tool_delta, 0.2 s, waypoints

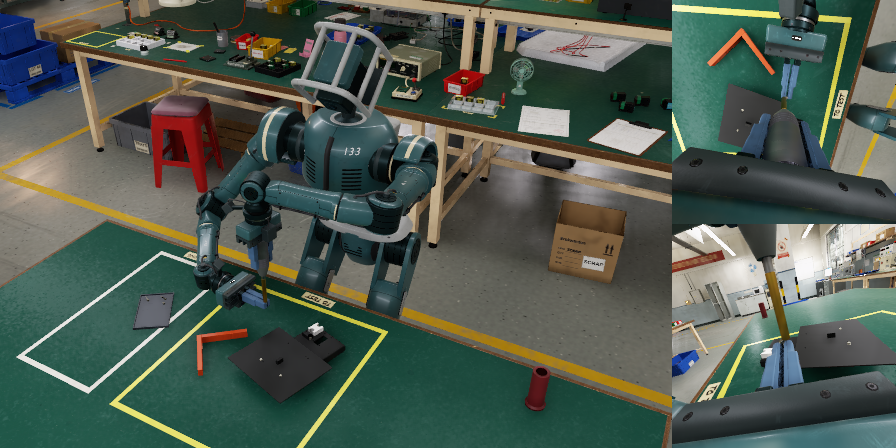R -199 1105 1371, 82 0 -57, -57 0 -82, 3. L -193 959 1360, 0 100 1, 63 0 77, 37. Base. Camera 1202, 0 53 85, 100 1 0

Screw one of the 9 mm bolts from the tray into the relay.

R502500501500501500503 L500500504500500500463 B500500500
